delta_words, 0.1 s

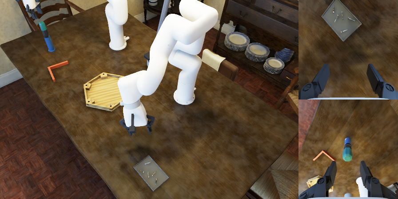R -700 799 1368, -1 100 0, 20 0 98, 56. L -43 976 616, 20 92 -34, -97 23 4, 85. Camera 1084, 0 77 64, 100 0 0

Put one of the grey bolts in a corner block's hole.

R right 0 L right 16 down 9 near 51 tipnear 8 ccw 14 tipleft 2 open 1
